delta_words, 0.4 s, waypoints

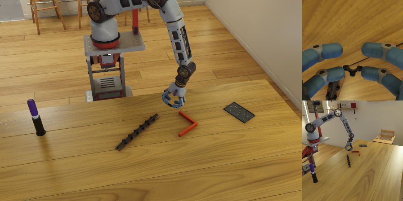R 117 1079 1255, -26 96 7, 89 27 -37, 22, tips 18 -19 131, 18 19 130, -18 19 130, -18 -19 131. Base. Camera 1125, 0 64 76, 100 -1 0

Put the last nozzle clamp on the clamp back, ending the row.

R left 74 down 9 near 58 tipnear 10 cw 11 tipright 9i500500500m500498499r500503498
